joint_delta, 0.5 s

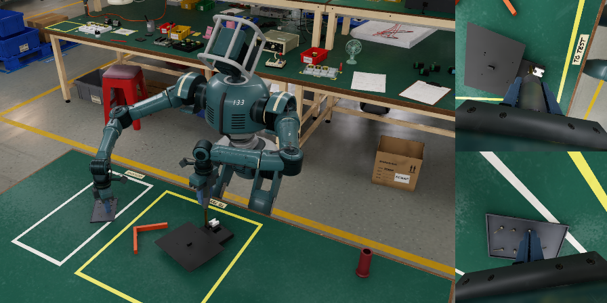R joints 67 48 -80 74 -102 79 -121, 529 -331 15, 0 1 -100, 54 84 0, 2. L joints 87 30 -85 103 -92 93 -27, 434 87 164, 0 -1 -100, -98 17 0, 37. Torso joints 353. Base. Camera 1550 816 1202, -74 -42 -53, -49 87 -1

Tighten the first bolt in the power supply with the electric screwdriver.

R500499500499500501500498 L495500497501495495501463 B500500500
